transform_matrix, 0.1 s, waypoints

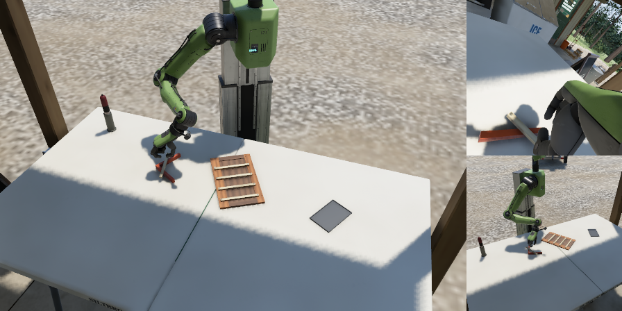R 291 -451 81, 1 -7 -100, -4 -100 7, 7, tips 18 31 106, 18 63 108, 6 43 74, -10 40 66. Base. Camera 1621 -391 1197, -75 14 -65, 19 98 -1
matrix: 0.999 -0.041 0.009 0.291 -0.041 -0.997 -0.066 -0.451 0.012 0.065 -0.998 0.081; gripper: 0.007; thumb: 0.018 0.031 0.106; index: 0.018 0.063 0.108; middle: 0.006 0.043 0.074; ring: -0.010 0.040 0.066
base: 0.000 0.000 0.000

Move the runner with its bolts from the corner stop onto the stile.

matrix: 0.969 -0.248 -0.008 0.272 -0.248 -0.968 -0.046 -0.454 0.004 0.047 -0.999 0.050; thumb: 0.017 0.031 0.106; index: 0.017 0.063 0.108; ring: -0.010 0.040 0.065
base: 0.000 0.000 -0.001
